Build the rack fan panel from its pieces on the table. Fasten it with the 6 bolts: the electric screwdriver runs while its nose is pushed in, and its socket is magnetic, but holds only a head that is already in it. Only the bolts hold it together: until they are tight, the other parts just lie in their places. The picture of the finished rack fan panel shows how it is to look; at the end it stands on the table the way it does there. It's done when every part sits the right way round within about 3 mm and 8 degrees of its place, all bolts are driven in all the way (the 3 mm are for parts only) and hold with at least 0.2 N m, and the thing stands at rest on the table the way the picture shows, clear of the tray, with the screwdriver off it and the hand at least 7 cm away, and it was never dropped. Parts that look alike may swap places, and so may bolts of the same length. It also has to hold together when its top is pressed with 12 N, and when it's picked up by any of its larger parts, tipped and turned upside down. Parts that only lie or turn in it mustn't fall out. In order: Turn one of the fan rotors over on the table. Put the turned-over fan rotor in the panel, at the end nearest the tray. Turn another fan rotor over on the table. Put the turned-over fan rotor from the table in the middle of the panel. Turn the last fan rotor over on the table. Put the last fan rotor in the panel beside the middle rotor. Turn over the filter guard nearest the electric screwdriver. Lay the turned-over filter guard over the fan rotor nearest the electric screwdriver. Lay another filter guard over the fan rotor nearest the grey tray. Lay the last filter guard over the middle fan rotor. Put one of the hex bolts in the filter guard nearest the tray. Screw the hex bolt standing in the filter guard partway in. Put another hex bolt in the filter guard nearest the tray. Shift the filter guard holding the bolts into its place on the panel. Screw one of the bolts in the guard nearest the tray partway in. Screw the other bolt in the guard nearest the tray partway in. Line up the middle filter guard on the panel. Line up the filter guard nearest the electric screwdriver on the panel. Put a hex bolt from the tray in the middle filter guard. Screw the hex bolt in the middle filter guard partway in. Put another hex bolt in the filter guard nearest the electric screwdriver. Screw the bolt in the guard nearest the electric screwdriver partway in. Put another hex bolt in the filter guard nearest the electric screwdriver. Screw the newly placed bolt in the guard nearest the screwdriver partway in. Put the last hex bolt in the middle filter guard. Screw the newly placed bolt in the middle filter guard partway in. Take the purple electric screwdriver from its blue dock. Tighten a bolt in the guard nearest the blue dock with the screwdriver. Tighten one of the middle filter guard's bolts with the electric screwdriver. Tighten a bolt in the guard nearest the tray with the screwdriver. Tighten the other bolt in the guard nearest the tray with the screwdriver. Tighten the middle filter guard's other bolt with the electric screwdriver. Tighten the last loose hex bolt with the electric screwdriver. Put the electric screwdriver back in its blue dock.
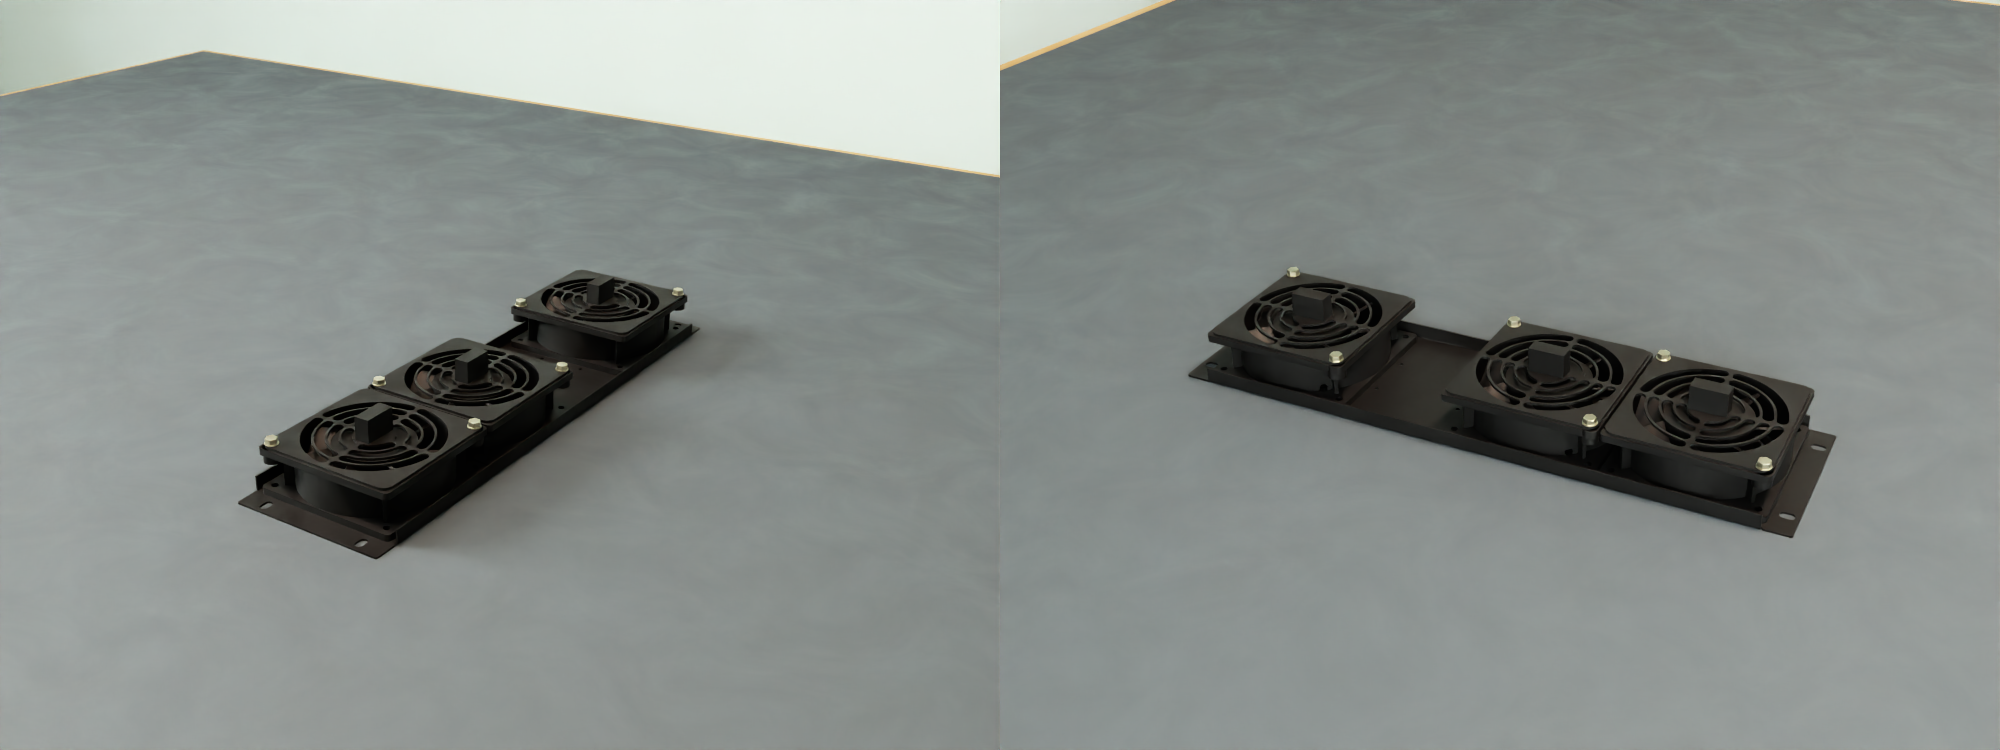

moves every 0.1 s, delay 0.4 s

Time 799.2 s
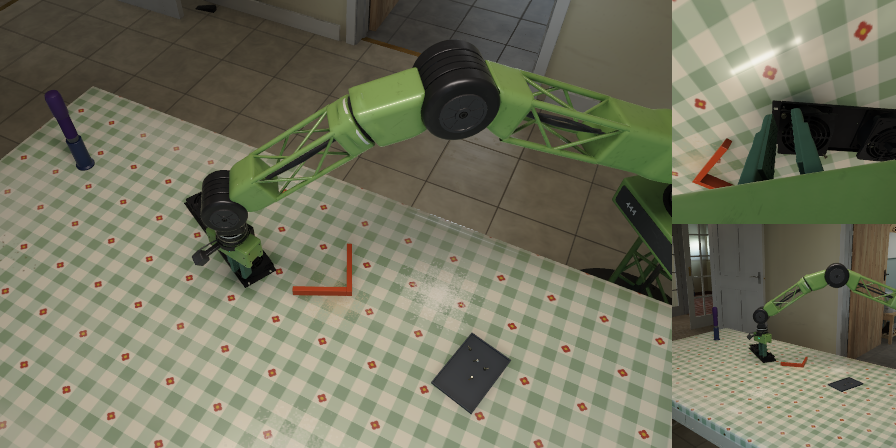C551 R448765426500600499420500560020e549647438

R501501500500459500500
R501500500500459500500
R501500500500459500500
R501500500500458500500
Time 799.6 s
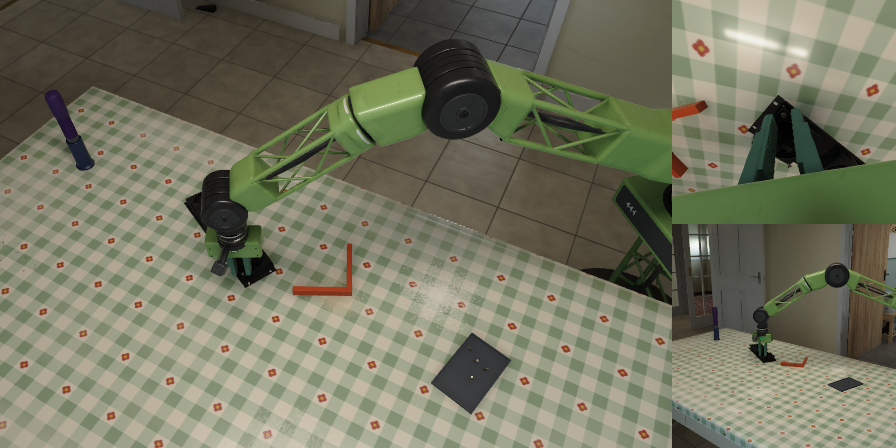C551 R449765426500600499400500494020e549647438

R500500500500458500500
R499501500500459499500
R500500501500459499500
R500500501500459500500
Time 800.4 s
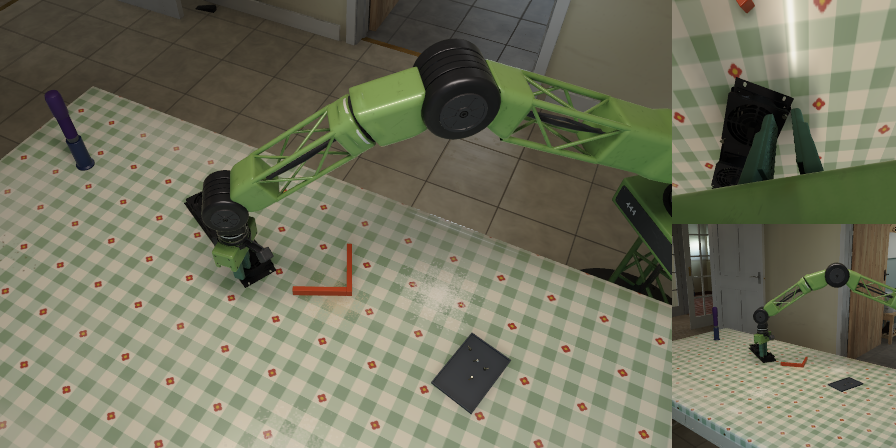C551 R450765428502600499473500404020e549647438

R499500500500459500500
R500501500500459500500
R500500500500459500500
R500500500500459500500
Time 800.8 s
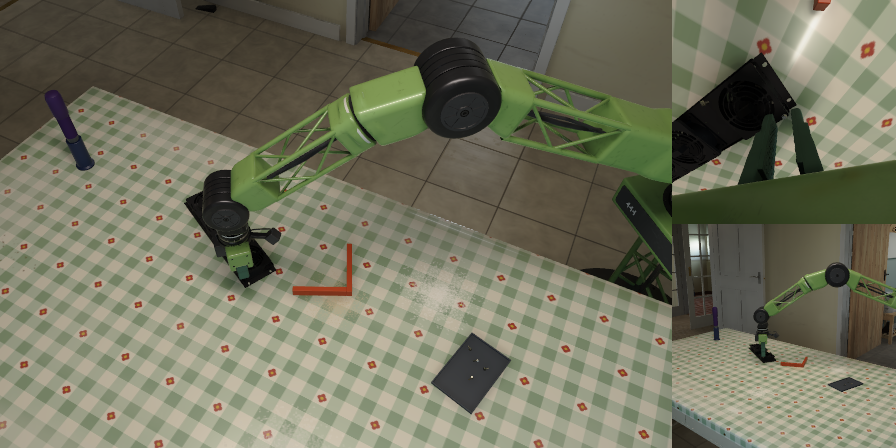C551 R450765429502600500534499406020e549647438

R499500500500458500500
R500500500500458500500
R500499500500459500500
R500500500500459500500
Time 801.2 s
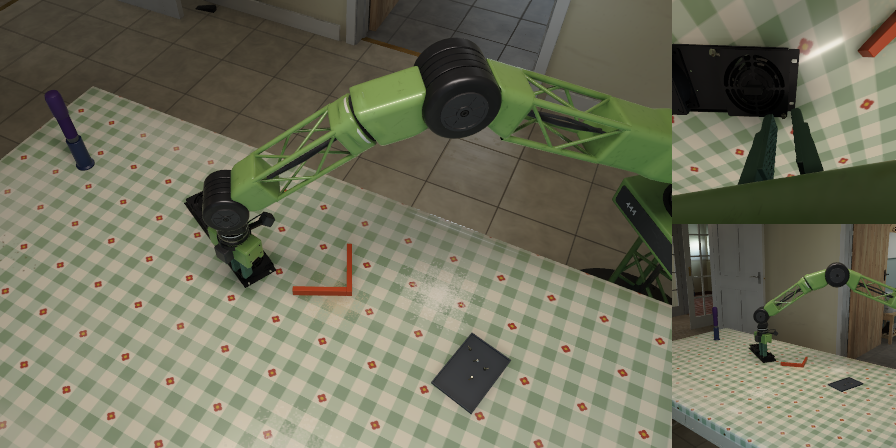C551 R449765429501600500582499443020e549647438

R500501500500459500500
R500500500500459500500
R500499500500458500500
R500500500500458500500
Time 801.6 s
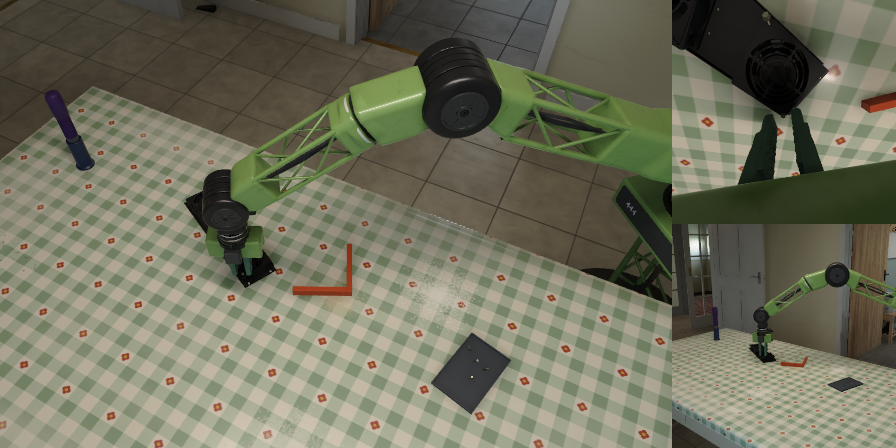C551 R448765428501600501600499501020e549647438

R500500500500459500500
R500500500500459500500
R500500500500461500500
R500500500500466500500
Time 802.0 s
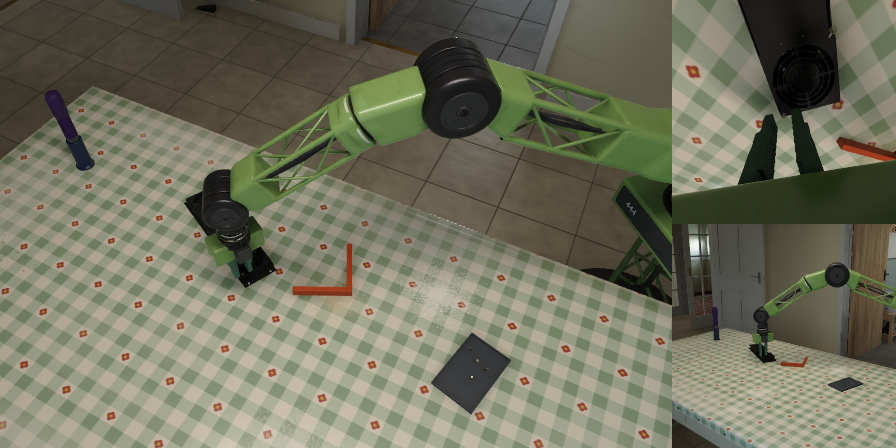C551 R448765428500600501580499559020e549647438

R500500500500475500500
R500499500500487500500
hold
hold
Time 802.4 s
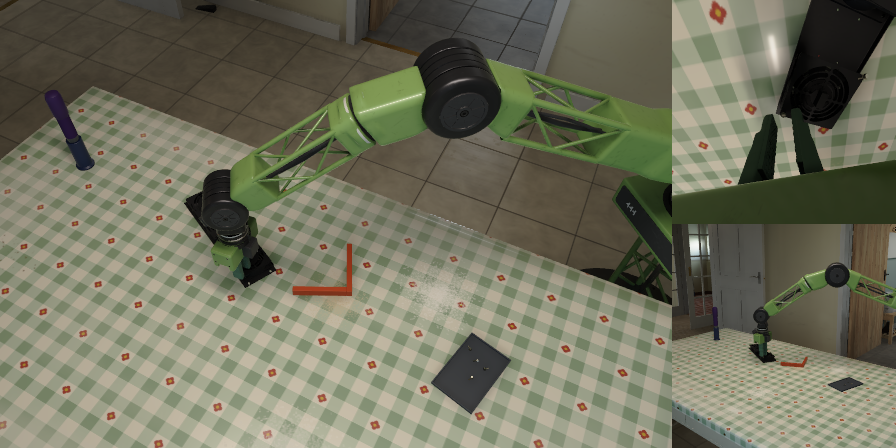C551 R448765427500600500534500594020e549647438

hold
hold
hold
hold
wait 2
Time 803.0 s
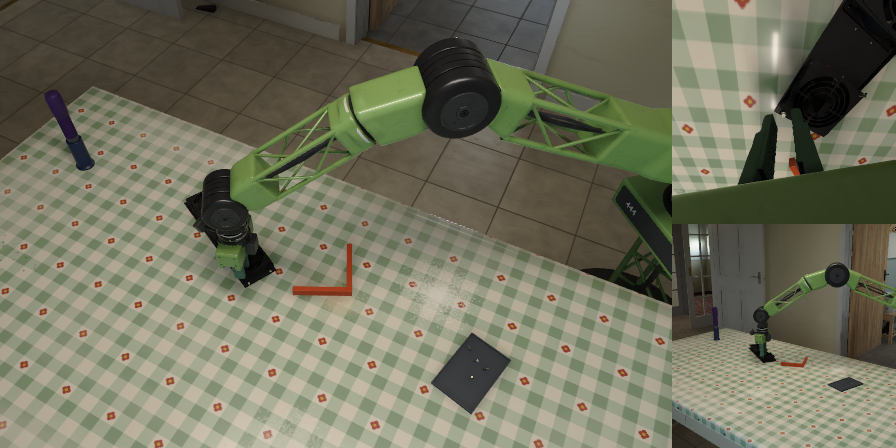C551 R448765427500600500517500598020e549647438

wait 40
R500501500500500500494
R500503500
R500504500
R500504500
R500504500
R500504501
R500504501
hold
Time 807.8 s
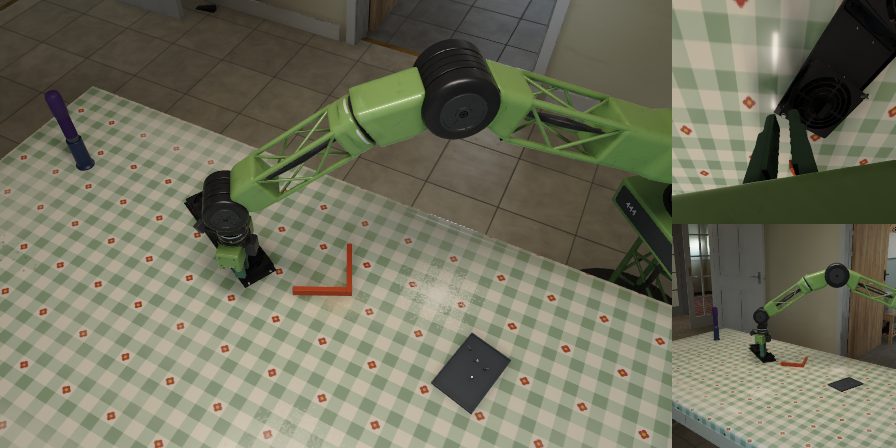C551 R448766427500600500517500598014e549647438

R500502500
R500501501500500500497
hold
R499500500500500500488
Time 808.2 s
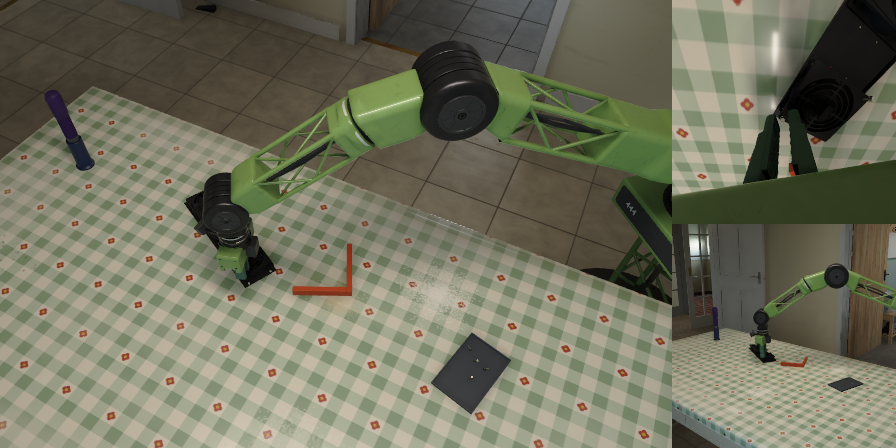C551 R448767427500600500518500598014e549648439

hold
hold
R500501500
hold
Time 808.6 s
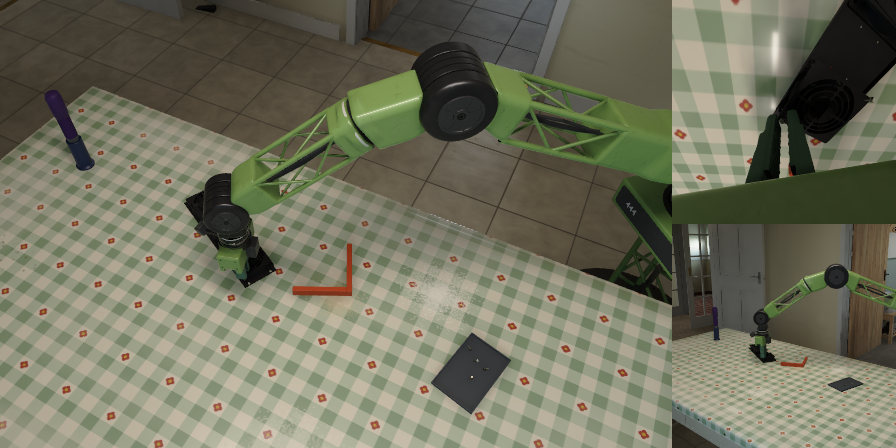C551 R448768427500600500518500598011e549649439

hold
hold
hold
hold
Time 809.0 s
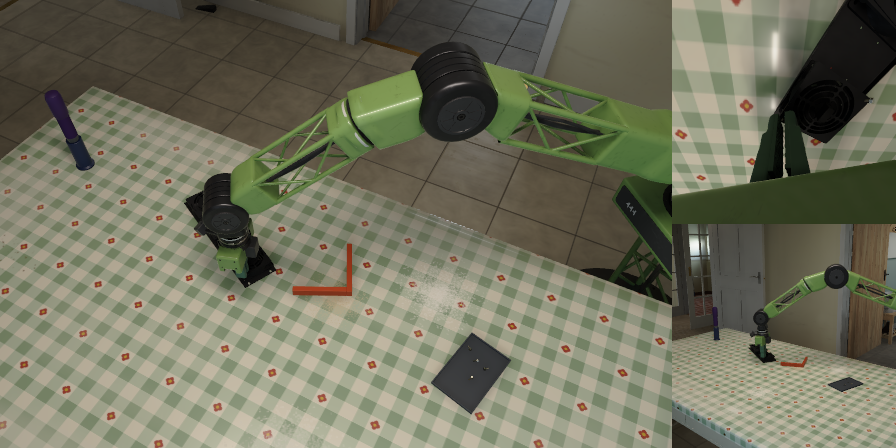C551 R448768427500600500518500598006e549649439

hold
hold
hold
hold
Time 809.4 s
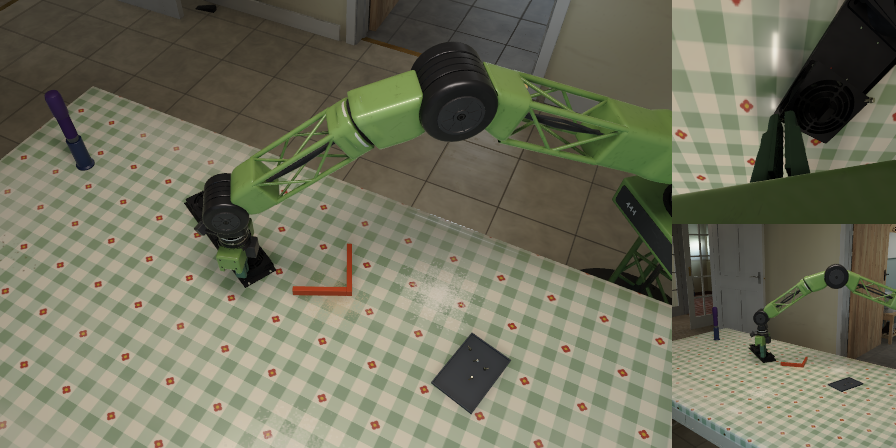C551 R448768427500600500518500598006e549649439

hold
hold
hold
hold
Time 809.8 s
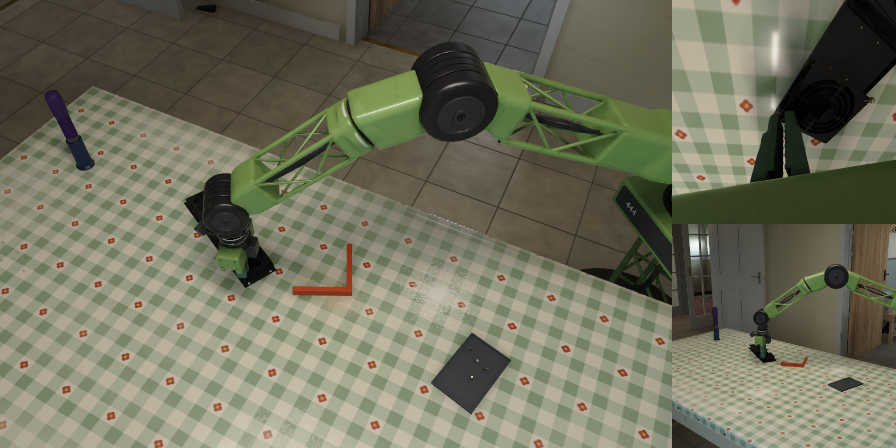C551 R448768427500600500517500598005e549649439

hold
R499502500
R499502499500505500500
R499503499500515501500
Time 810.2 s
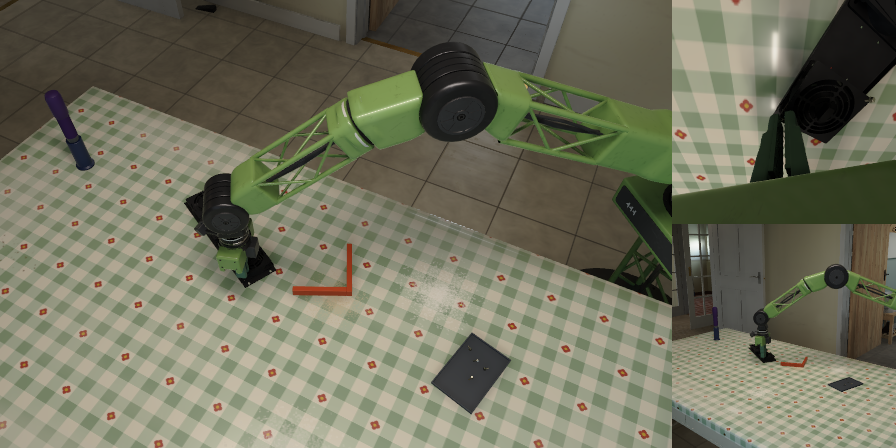C551 R448768427500600500517500598005e549649439

R499503500500526501500
R500502501500535500500
R500502501500540500500
R500502501500541500500
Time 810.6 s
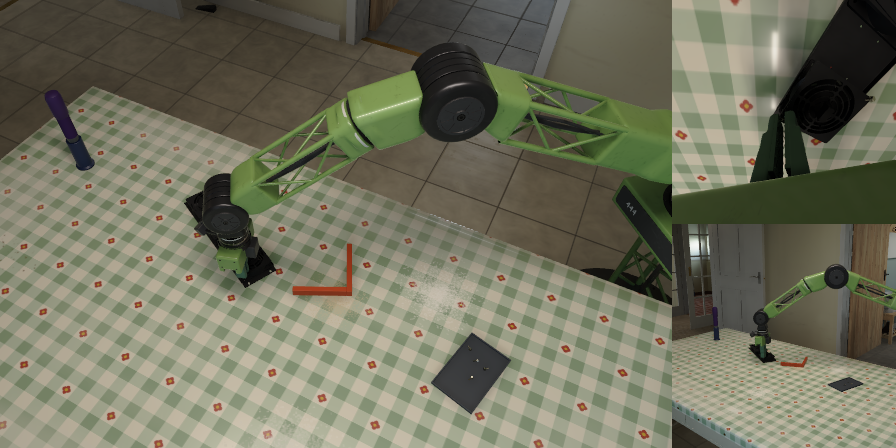C551 R448768427500600500520500598005e548649439

R500502500500541500500
R500502501501541500500
R500502501501541500500
R500502501500541499500
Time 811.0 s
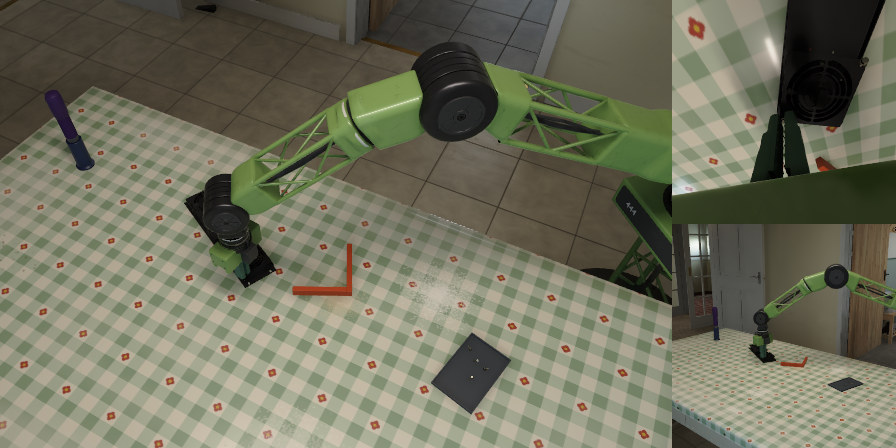C551 R448768428500600500563500578005e549649439

R500502501500541500500
R500502501500541500500
R501502501500541500500
R501502501500538499500
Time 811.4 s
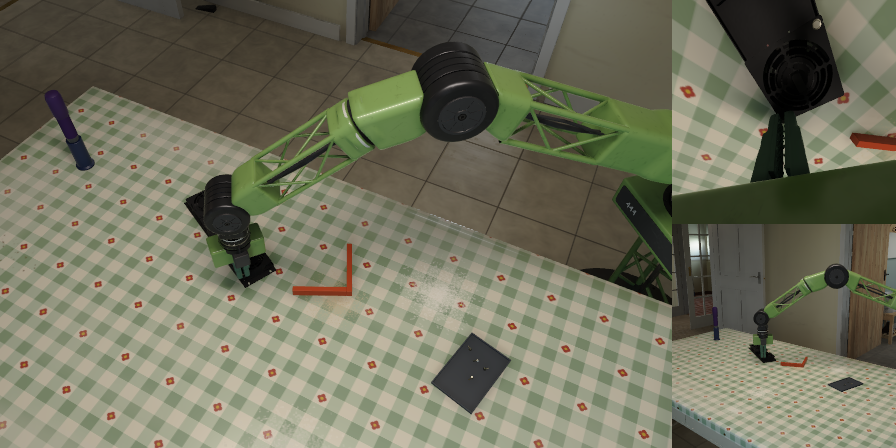C551 R448768428500600501596499529005e549648438

R501502501500532499500
R500502501500522500500
hold
hold
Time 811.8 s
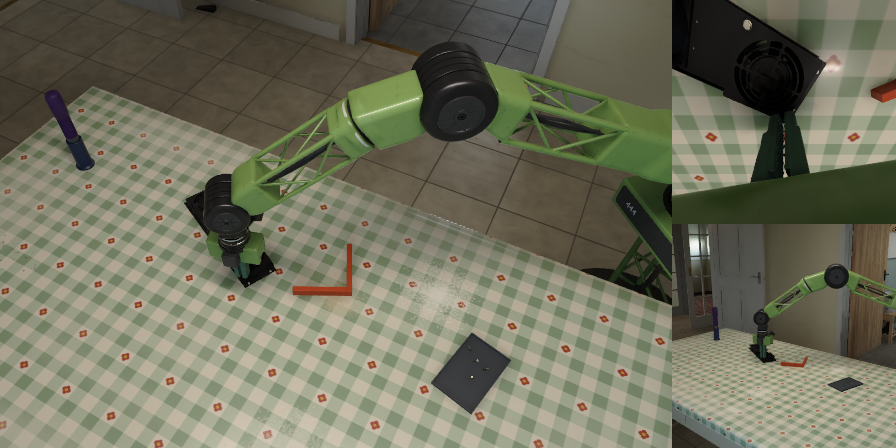C551 R448768428501600500595499469005e549648438

hold
hold
hold
hold
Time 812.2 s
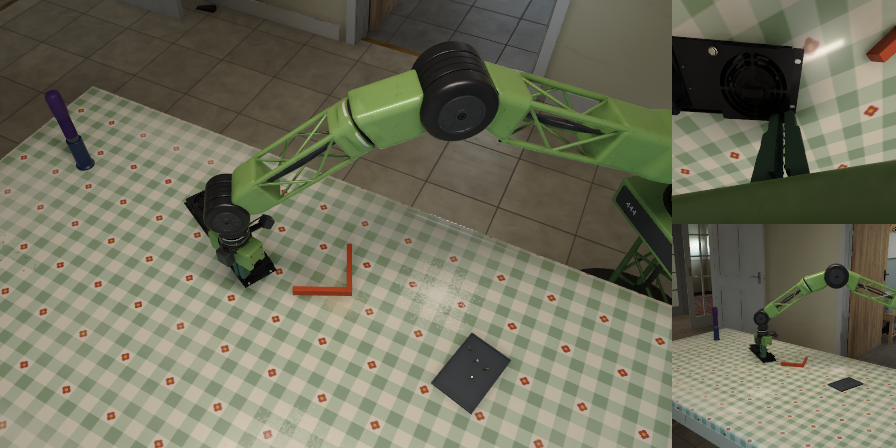C551 R449768429501600500580499440005e549648439

hold
hold
hold
hold
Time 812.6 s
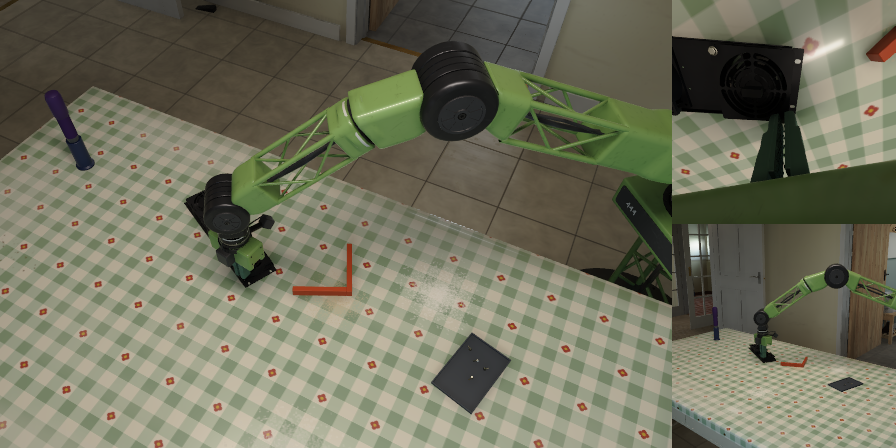C551 R449768429501600500580499440005e549648439

hold
hold
hold
R501502501501508500500
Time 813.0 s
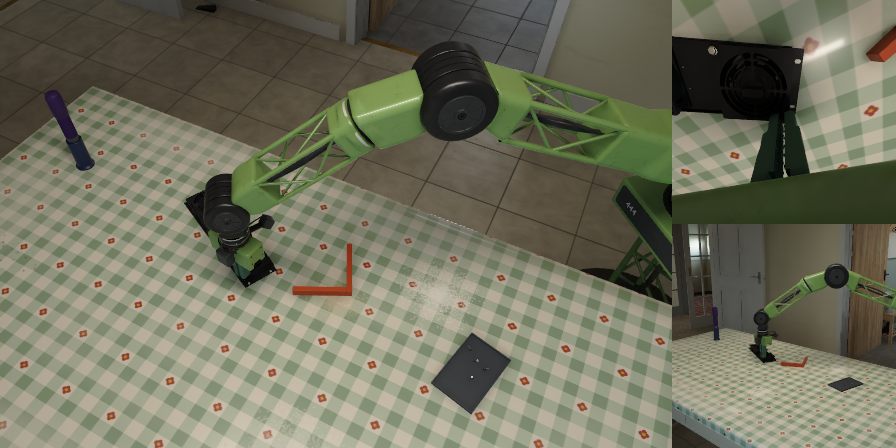C551 R449768429501600500580499440005e549648439

R501502501501518499500
R501502500500528499500
R500502500500537500500
R500502500500541500500
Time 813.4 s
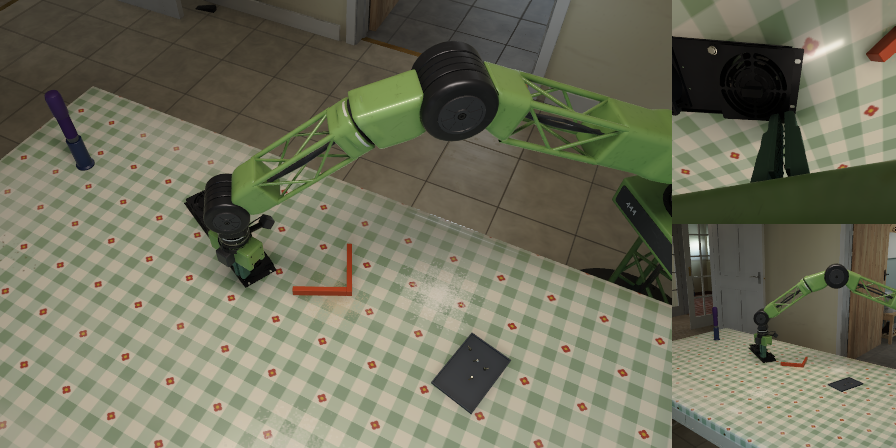C551 R449768429501600500580499440005e549648439

R500502499500542500500
R500502499500542500500
R500501499500542500500
R500501499499542500500
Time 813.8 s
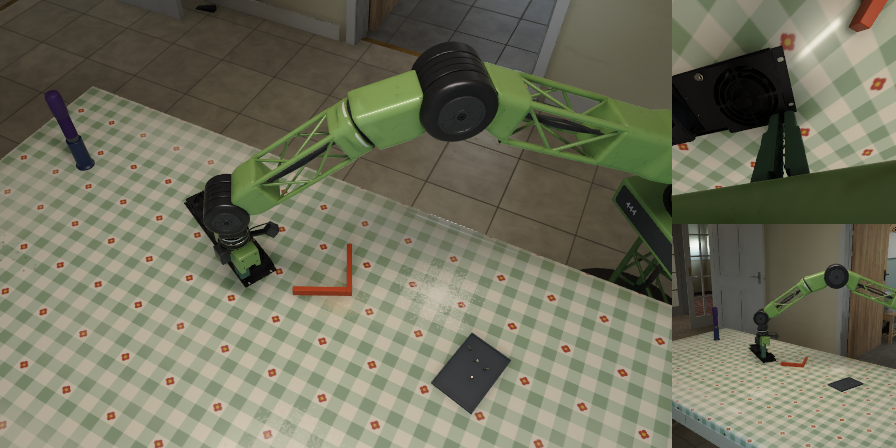C551 R449768429501600500551499414005e549648438

R500501499499542500500
R500501499500542500500
R500501498500542500500
R500501498500542500500
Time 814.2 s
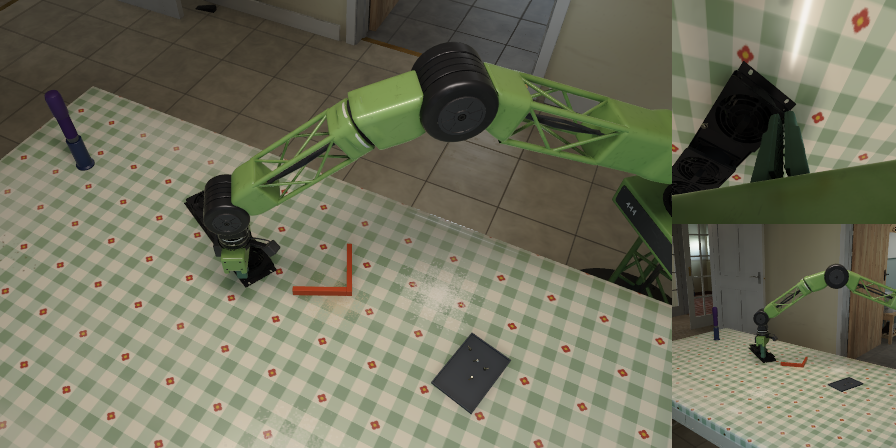C551 R450768428501600500491500400005e549649438

R500501499499542500500
R500501499499542500500
R500501499500542500500
R499501499500542500500
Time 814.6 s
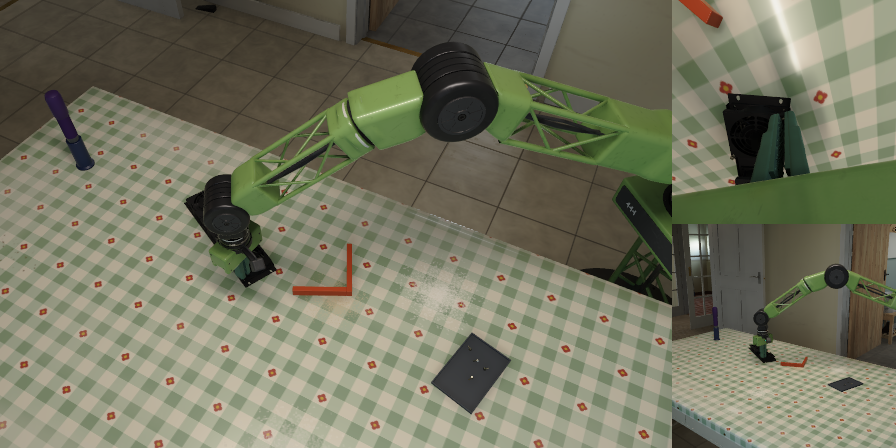C551 R450768427501600499435500424005e549649438

R499501499500542500500
R499501499500542500500
R499501499500542500500
R500501499499542501500
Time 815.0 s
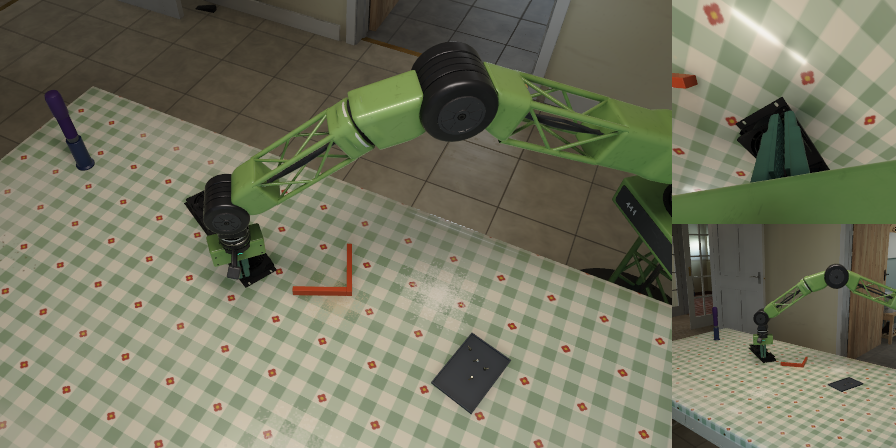C551 R450768427500600499403500477005e549649438

R500501500500542501500
R500501500500542500500
R500501500500540500500
R499501500500534500500
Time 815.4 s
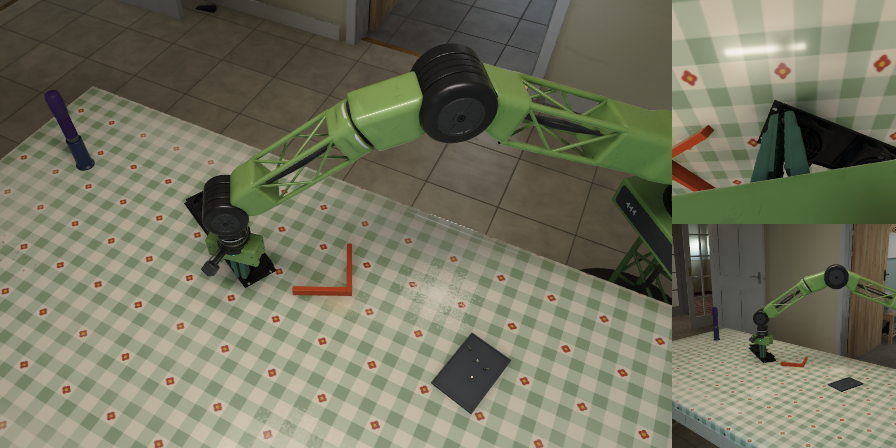C551 R449768426500600500408500539005e548649438

R499501500500526500500
R499501500500514500500
hold
hold
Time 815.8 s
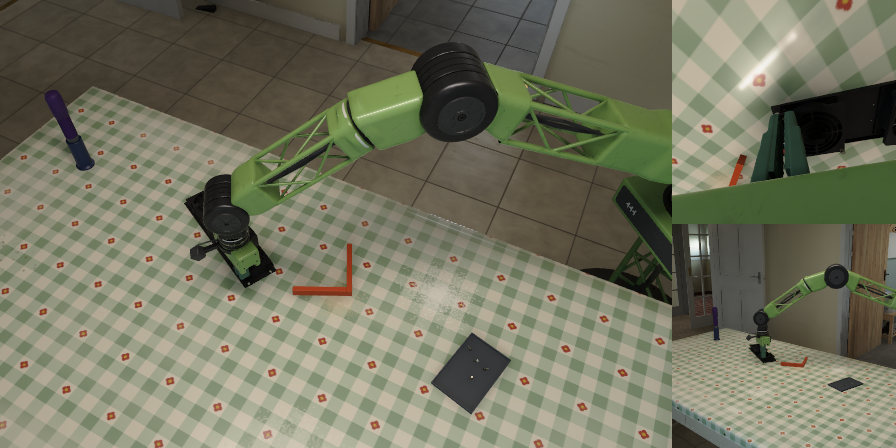C551 R448768426499600500441500581005e549649438

hold
hold
hold
hold
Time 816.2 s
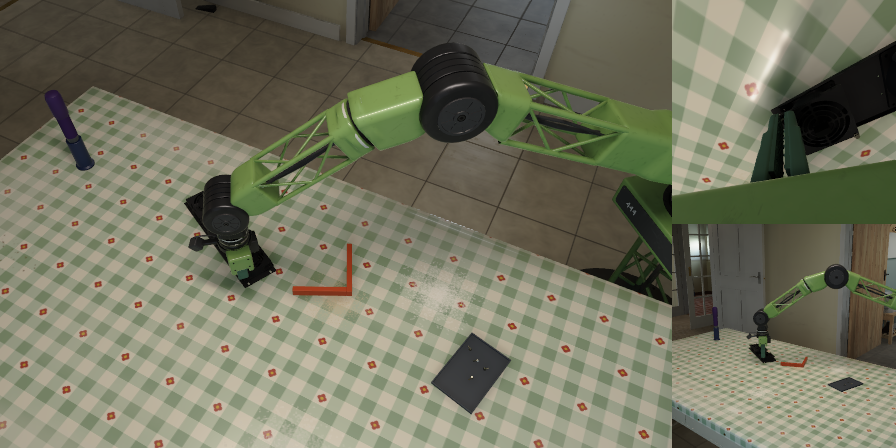C551 R448768426500600500469500595005e549649438

hold
hold
hold
hold
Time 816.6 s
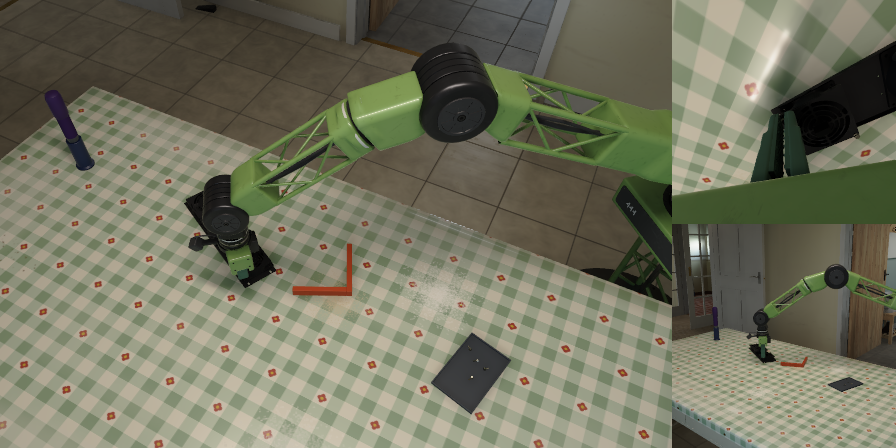C551 R448768426500600500469500595005e549649438

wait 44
R500501500
hold
hold
R500500501
hold
hold
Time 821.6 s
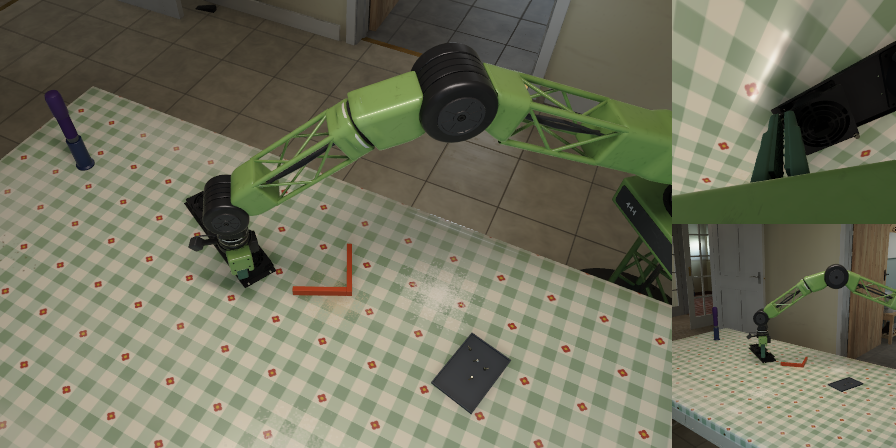C551 R448768426499600500469500595005e549649438

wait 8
R500501500500500500514
R500501500500500500505
hold
hold
R500500500
hold
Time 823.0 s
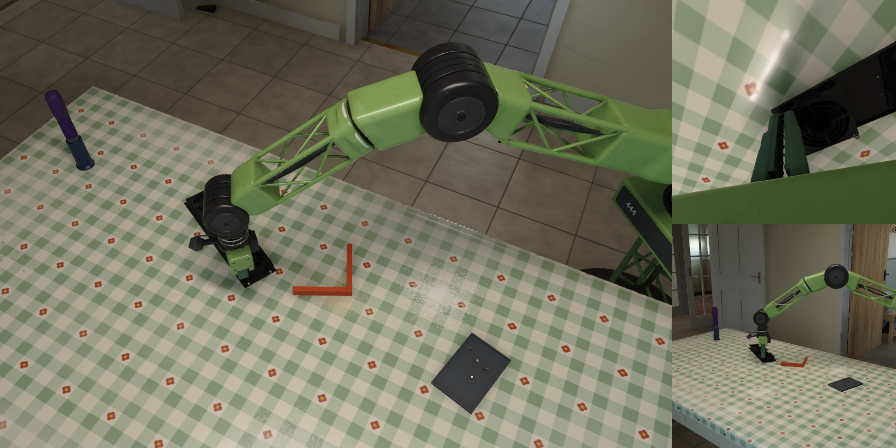C551 R448768426499600500469500595006e549649438

hold
hold
R500499500
hold
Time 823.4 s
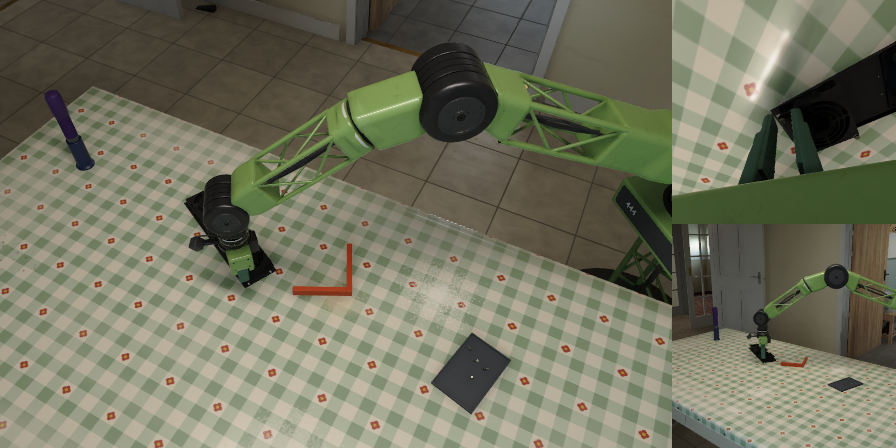C551 R448768426499600500469500595014e549649438

R500498500
R500498500
R500497500500500500509
R500497500
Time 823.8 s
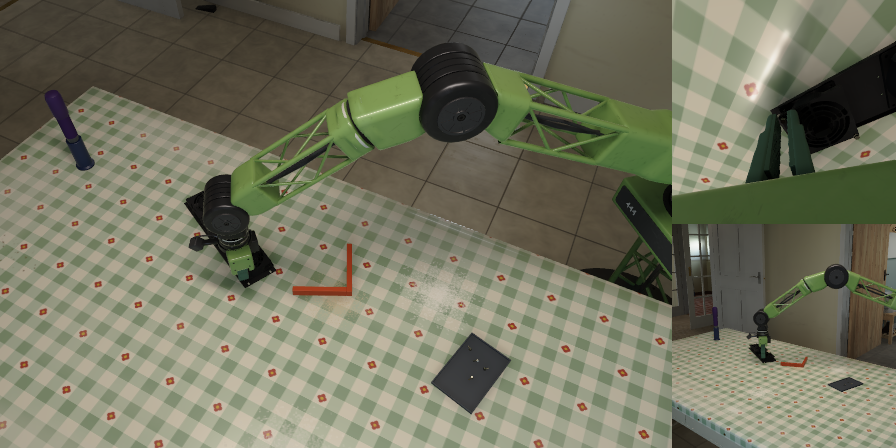C551 R448768426499600500469500595011e549649438

R500496500500495500500
R500496500500485500500
R500497500500474500500
R500498500500466500500
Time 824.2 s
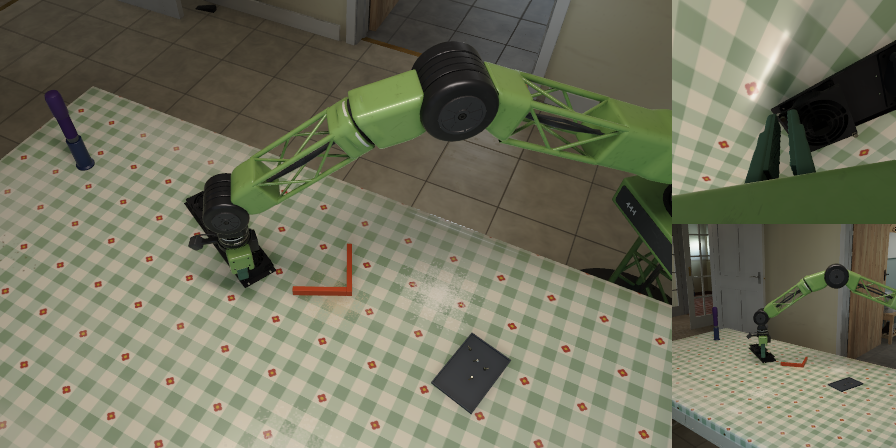C551 R448767426499600500469500595019e549648438

R500498500500461500500
R500499500500459500500
R500500500500458500500
R500500500500459500500
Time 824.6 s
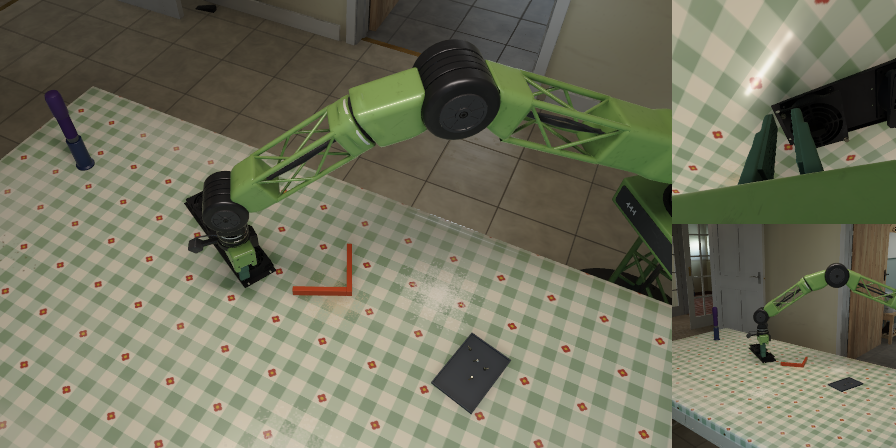C551 R448766426499600500450500586020e549647438

R500500500500459500500
R500500500500459500500
R501500500500459500500
R501500500500458500500
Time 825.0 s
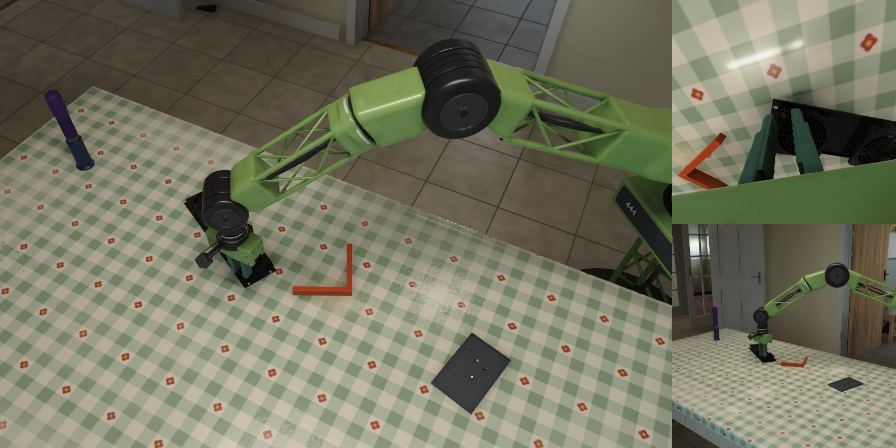C551 R449765426499600499410500543020e549647438

R501500500500458500500
R500500500500459500500
R500500500500459500500
R500500500500459500500
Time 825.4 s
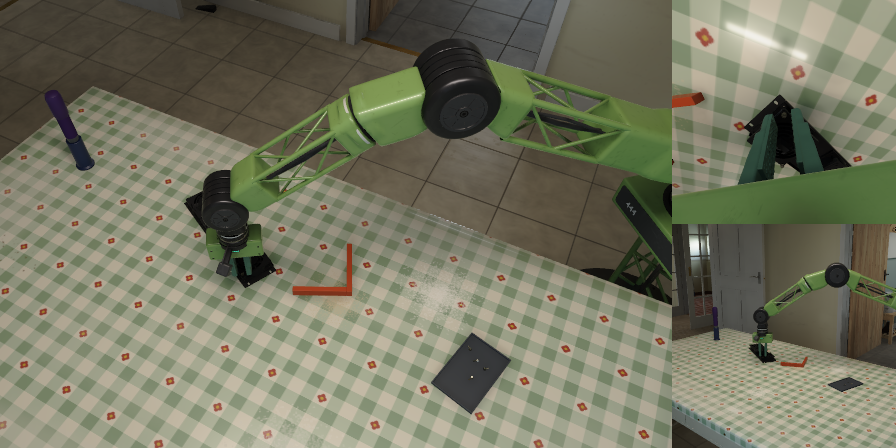C551 R449765427500600499401500483020e549647438

R500500500500459500500
R500499500500459500500
R500500501500458500500
R500500501500458500500
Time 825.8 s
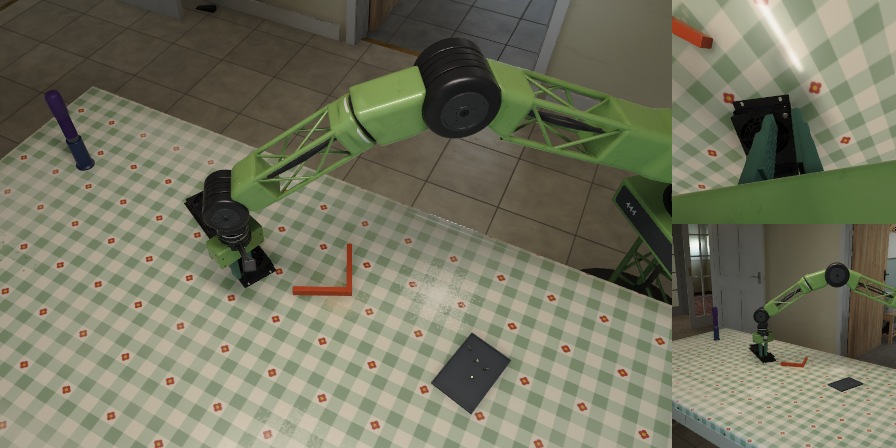C551 R450765427501600498430499429020e549647439

R500500500501459500500
R500500499501459500500
R500500499500459500500
R500500501500459500500
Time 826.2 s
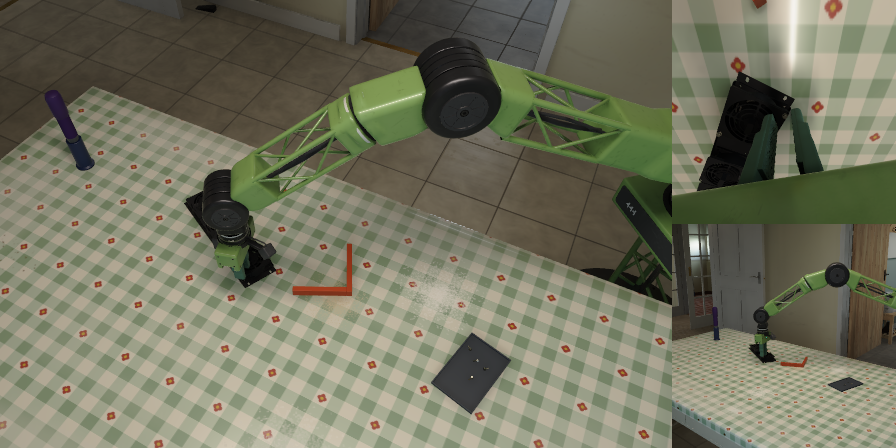C551 R450765428501600499484499401020e549647439

R500500501500459500500
R500500500500459500500
R500500500500459500500
R500500500500458500500
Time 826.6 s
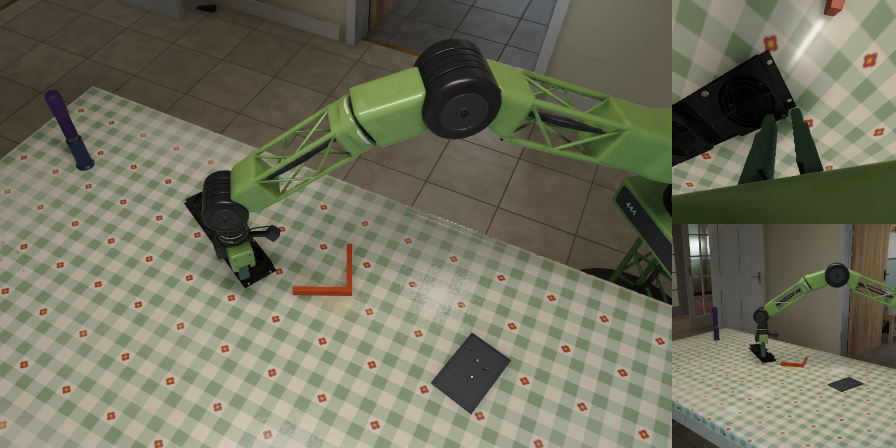C551 R449765428502600500538499407020e549647438

R500500500500458500500
R500500500500459500500
R500499500500459500500
R500500500500459500500
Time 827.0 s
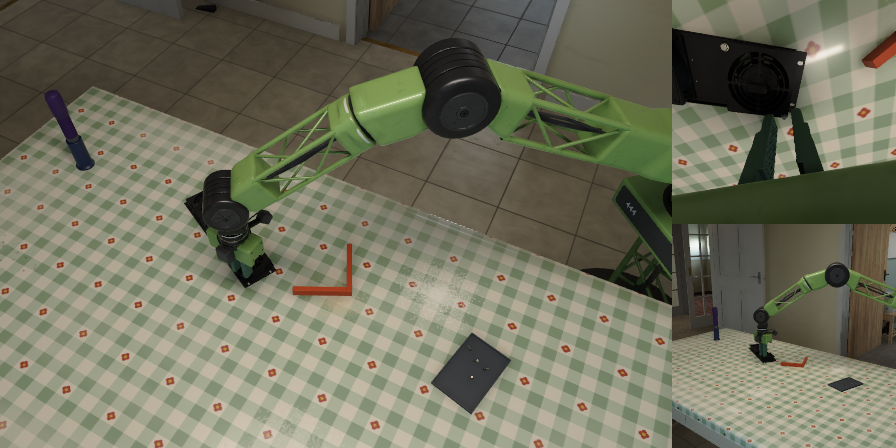C551 R449765429501600500588499452020e549647438

R500500500500459500500
R500500500500459500500
R499500501500458500500
R499501501500458500500
